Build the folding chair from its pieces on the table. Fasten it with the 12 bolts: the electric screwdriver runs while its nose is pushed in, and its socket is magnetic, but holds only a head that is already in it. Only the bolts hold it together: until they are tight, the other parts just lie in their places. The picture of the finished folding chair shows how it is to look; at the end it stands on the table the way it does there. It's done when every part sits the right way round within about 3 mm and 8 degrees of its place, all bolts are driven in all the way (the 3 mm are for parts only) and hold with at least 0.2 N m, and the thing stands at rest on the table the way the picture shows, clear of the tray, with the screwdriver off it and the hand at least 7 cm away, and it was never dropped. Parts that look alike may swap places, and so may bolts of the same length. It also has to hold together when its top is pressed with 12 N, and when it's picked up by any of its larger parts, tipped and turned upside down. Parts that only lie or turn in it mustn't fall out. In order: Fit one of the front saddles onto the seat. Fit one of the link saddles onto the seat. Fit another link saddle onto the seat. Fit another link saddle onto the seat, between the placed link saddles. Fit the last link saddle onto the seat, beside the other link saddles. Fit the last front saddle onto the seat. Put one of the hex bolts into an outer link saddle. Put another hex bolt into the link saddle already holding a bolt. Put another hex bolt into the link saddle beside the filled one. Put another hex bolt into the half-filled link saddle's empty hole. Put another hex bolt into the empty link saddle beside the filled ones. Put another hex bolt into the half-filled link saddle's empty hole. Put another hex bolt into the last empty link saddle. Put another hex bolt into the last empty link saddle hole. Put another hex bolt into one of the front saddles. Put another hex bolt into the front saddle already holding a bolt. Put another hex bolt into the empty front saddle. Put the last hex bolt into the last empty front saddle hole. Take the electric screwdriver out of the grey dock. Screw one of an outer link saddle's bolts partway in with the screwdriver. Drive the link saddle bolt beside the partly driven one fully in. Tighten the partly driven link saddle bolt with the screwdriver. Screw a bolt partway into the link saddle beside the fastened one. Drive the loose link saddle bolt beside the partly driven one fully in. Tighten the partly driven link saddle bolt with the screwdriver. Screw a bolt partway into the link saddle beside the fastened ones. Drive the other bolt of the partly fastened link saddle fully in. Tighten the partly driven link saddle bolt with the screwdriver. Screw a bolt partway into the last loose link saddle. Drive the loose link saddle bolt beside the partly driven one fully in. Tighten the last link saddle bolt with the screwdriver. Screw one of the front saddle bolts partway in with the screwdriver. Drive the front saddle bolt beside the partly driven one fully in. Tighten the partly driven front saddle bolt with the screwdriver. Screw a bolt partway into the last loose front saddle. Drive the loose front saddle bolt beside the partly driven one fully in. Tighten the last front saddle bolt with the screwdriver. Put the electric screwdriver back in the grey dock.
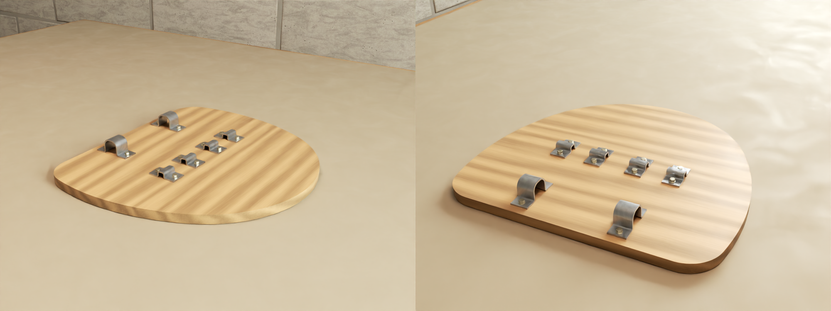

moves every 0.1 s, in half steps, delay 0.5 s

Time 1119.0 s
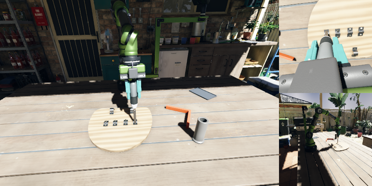C527 R492565365503599484401501485032e474479444

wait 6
R500504500
R500502500
hold
hold
hold
hold
hold
